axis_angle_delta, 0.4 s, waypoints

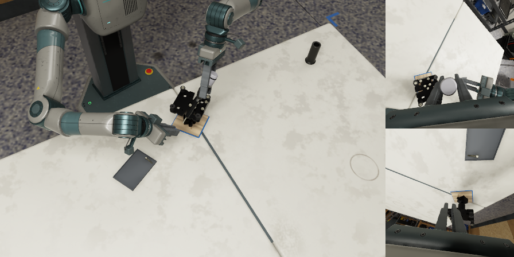R 696 -134 926, -1 66 -76, -99 -12 -9, 12. L 704 -6 1062, 29 -38 -88, 42 -77 48, 33. Base. Camera 1322 -527 2128, -42 32 -85, 59 81 1

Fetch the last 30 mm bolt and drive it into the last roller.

right position: -1.1 -4.5 -4.3; rotation: -0.31 -0.50 0.81 41.5; gripper: 1.0
left position: -1.2 -1.1 1.9; rotation: 0.72 -0.24 -0.65 35.1; gripper: 1.8
base: 0.0 0.0 0.0
